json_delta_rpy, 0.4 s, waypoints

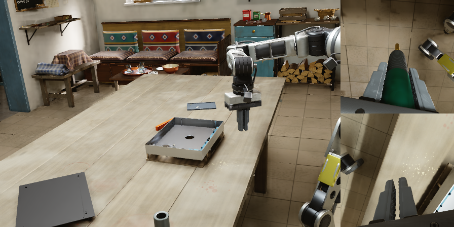R 453 -196 152, 0 0 -100, 94 -33 0, 7. L 394 175 281, 0 -1 -100, -89 -46 0, 31. Base. Camera 1257 678 647, -48 -81 -34, -84 53 -7

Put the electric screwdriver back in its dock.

{"right": {"position": {"x": -18.0, "y": -36.1, "z": 0.2}, "rotation": {"roll": 0.0, "pitch": -0.1, "yaw": -4.6}, "grip": 0.08}, "left": {"position": {"x": 12.1, "y": -31.9, "z": 2.2}, "rotation": {"roll": 0.0, "pitch": 0.0, "yaw": -4.7}, "grip": 0.00}, "base": {"forward": 5.1, "left": 0.1, "turn_left": 2.0}}
